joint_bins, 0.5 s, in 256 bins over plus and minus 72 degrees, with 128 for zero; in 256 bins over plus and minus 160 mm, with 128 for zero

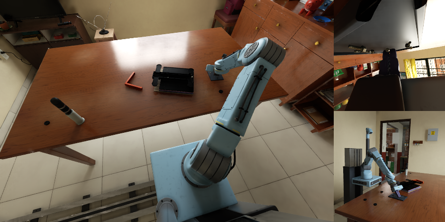R joints 48 57 24 89 -136 15 -70, 663 -373 18, 62 -32 -71, 46 89 0, 2. Torso joints 435. Base. Camera 7 168 649, 52 -13 -84, -24 -97 0

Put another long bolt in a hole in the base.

129 128 128 128 127 127 128 60 128 128 128 128
